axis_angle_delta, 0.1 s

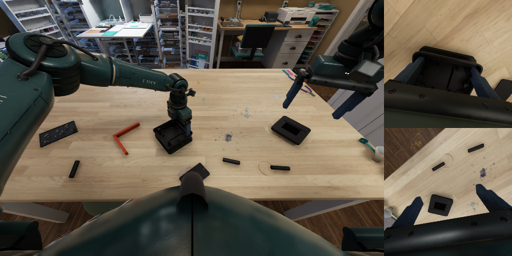R 390 -319 1040, 0 1 -100, 35 94 0, 110. L 526 52 820, 0 -1 -100, -78 -62 1, 94. Base. Head 0 48. Camera 108 0 1273, 67 0 -74, 0 -100 0

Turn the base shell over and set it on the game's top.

right position: 0.0 0.0 0.0
left position: -0.1 0.1 0.0; gripper: 10.8
head: 0.1 0.0
